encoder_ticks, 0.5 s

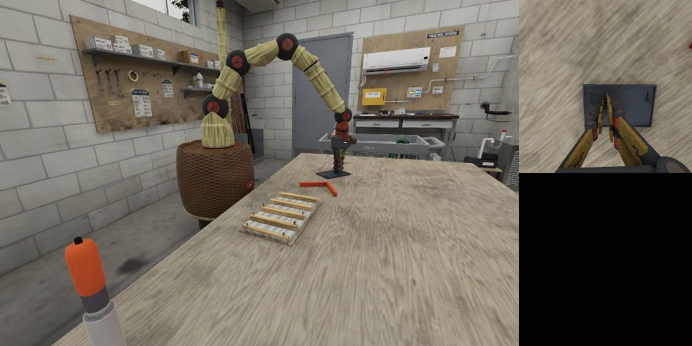R joints -25 32 31 80 0 36 -116, 592 262 781, -1 0 -100, -63 -77 1, 6. Torso joints 189. Base. Camera 716 -967 1141, -41 86 -29, 91 42 -3
1764,2416,2403,2961,2046,2462,732,6,189,0,0,2048

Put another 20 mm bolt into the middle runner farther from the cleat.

1770,2396,2401,2974,2047,2469,733,4,189,0,0,2048
